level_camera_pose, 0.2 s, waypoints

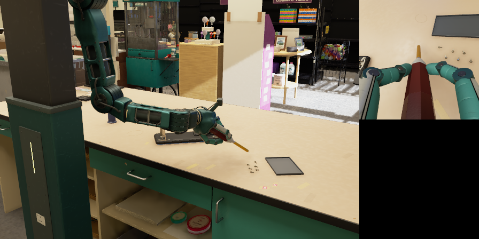R 159 441 1260, 68 63 36, -9 57 -82, 24, tips 0 -21 151, 18 11 151, -16 9 151. Base. Camera 543, 0 28 96, 100 1 0
R540610565568563536491557418024t500500500i500500500m500500500 B500500500

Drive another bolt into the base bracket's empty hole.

R538605572557571542493555417010t499526485i483476486m519478484
